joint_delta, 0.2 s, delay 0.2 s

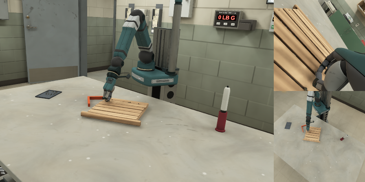R joints -40 30 113 -2 -11, 482 362 31, 9 -8 -99, 66 75 0, 0, tips 18 40 106, 19 53 108, 7 44 69. Torso joints 508. Base. Camera 905 1599 501, -42 -86 -29, -90 42 6

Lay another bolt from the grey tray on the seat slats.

R500504499497501500t500501500i500499499m500500500 B500500500
